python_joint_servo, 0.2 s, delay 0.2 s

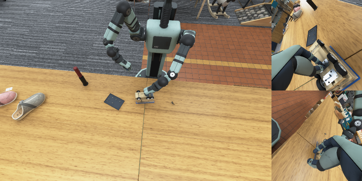R joints 160 10 -34 119 -54 -43 -79, 381 -254 174, 0 0 -100, 18 98 0, 10, tips 13 24 104, 13 56 105, 5 37 62, -9 34 55. L joints 127 -14 14 74 -29 -29 -39, 540 -75 94, 0 5 -100, -22 97 5, 0, tips 13 -32 104, 13 -46 106, 5 -37 54, -8 -36 48. Torso joints 607. Base. Camera 1012 -102 983, -48 -7 -87, -12 99 -1
right.servo_j([2.788, 0.168, -0.600, 2.073, -0.948, -0.743, -1.374])
right.gripper.move(0.010)
right.move_thumb(0.013, 0.024, 0.104)
right.move_index(0.013, 0.056, 0.105)
right.move_middle(0.005, 0.037, 0.062)
right.move_ring(-0.009, 0.034, 0.055)
left.servo_j([2.218, -0.239, 0.245, 1.294, -0.510, -0.498, -0.684])
left.gripper.move(0.000)
left.move_thumb(0.013, -0.032, 0.104)
left.move_index(0.013, -0.046, 0.106)
left.move_middle(0.005, -0.037, 0.054)
left.move_ring(-0.008, -0.036, 0.048)
torso.move(0.607)
base.move(0.000, 0.000, 0.000)

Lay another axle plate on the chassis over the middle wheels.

right.move_thumb(0.012, 0.024, 0.104)
right.move_middle(0.005, 0.036, 0.062)
left.servo_j([2.214, -0.246, 0.247, 1.290, -0.505, -0.496, -0.680])
left.move_thumb(0.013, -0.040, 0.101)
left.move_index(0.015, -0.037, 0.103)
left.move_middle(0.005, -0.037, 0.055)
left.move_ring(-0.008, -0.035, 0.049)
